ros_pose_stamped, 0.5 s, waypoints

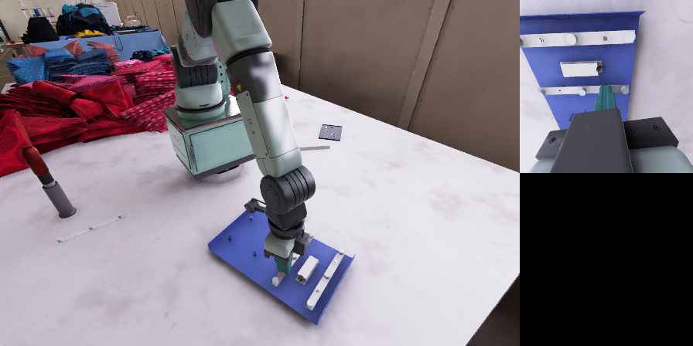R 505 -82 50, 0 0 -100, 46 -89 0, 0. Camera 772 -308 553, -69 44 -58, 56 83 -3
pose: {position: {x: 0.5051, y: -0.0819, z: 0.0500}, orientation: {x: 0.972, y: 0.236, z: 0.001, w: 0.001}}
gripper: {position: 0.0000}

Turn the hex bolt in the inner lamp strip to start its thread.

pose: {position: {x: 0.5047, y: -0.0816, z: 0.0463}, orientation: {x: 0.993, y: -0.119, z: -0.002, w: -0.002}}
